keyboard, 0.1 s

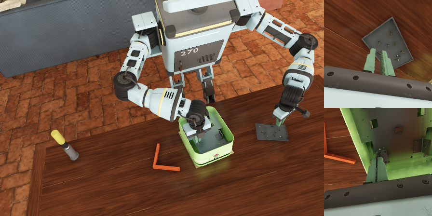R 37 960 591, 0 100 1, 94 0 34, 1. L 453 1042 705, 0 100 0, -82 0 -57, 14. Base. Camera 1862, -10 77 63, 99 13 0

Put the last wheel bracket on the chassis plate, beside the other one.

R> f5 s1 x1
